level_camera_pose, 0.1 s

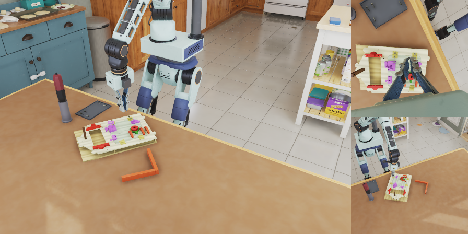R -222 672 1126, -2 99 17, 72 -10 68, 6. Base. Camera 773, 0 54 84, 100 0 0
R445668531498599517572490568006 B500500500

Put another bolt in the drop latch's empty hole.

R451669528486596526575493566006
